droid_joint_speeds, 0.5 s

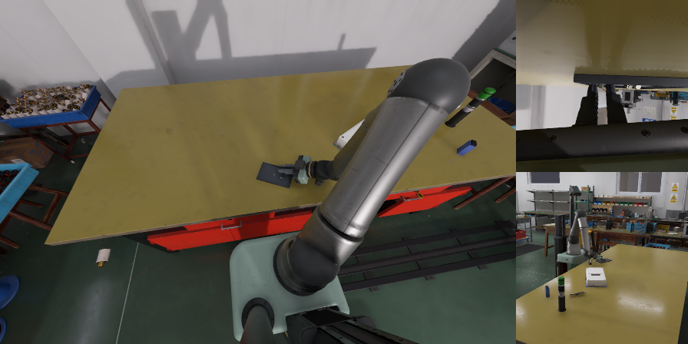R joints 46 37 9 137 80 57 0, 412 -35 18, 48 74 -47, -87 48 -12, 10. Torso joints 404. Base. Camera 2 139 643, 55 -9 -83, -16 -99 0

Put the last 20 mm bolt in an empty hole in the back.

[0.01, 0.00, 0.00, 0.00, -0.01, 0.01, 0.00, 1.00, 0.000, 0.000, 0.000, 0.000]
